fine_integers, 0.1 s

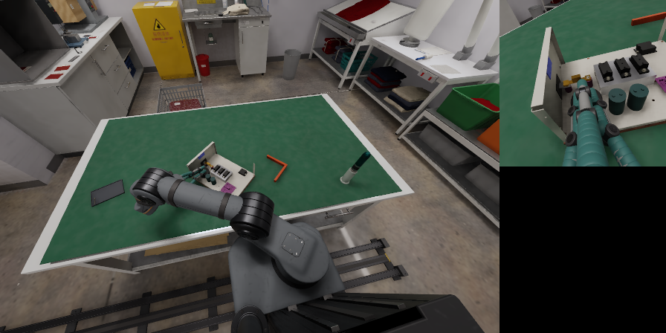R 564 283 63, 66 -68 -33, -51 -72 47, 9. Base. Camera 12 153 773, 58 -13 -80, -22 -98 0
56398,28282,6287,20833,-2926,11808,905,0,0,0

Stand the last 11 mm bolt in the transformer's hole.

56399,28282,6103,20838,-2926,11809,628,0,12,0
